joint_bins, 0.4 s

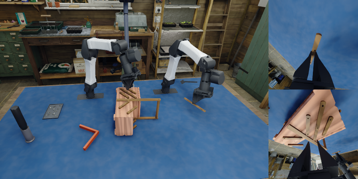R joints 50 8 76 72 92 -5, 294 -35 213, 29 29 -91, -81 58 -7, 24. L joints -21 6 97 62 78 25, 379 367 130, 30 -11 -95, -66 70 -29, 11. Camera 1113 -134 744, -82 14 -55, 15 99 2

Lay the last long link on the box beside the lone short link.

144 127 143 93 122 56 83 155 101 143 142 86 100 25
